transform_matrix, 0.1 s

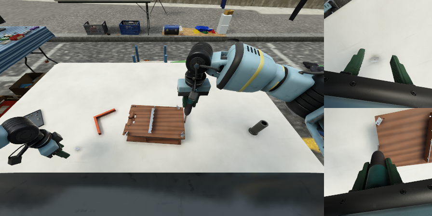R 483 -119 223, -1 -3 -100, 0 100 -3, 32. L 335 464 57, 0 0 -100, 64 77 0, 56. Base. Camera 156 -1 609, 62 0 -78, 0 -100 0
right matrix: -1.000 0.002 -0.008 0.483 0.002 0.999 -0.034 -0.119 0.008 -0.034 -0.999 0.223; gripper: 0.032
left matrix: -0.766 0.643 -0.001 0.335 0.643 0.766 0.000 0.464 0.001 -0.001 -1.000 0.057; gripper: 0.056
base: 0.000 0.000 0.000

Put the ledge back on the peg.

right matrix: -1.000 0.001 -0.005 0.484 0.001 1.000 -0.005 -0.106 0.005 -0.005 -1.000 0.225; gripper: 0.000
left matrix: -0.766 0.643 -0.001 0.335 0.643 0.766 -0.001 0.464 0.000 -0.001 -1.000 0.057
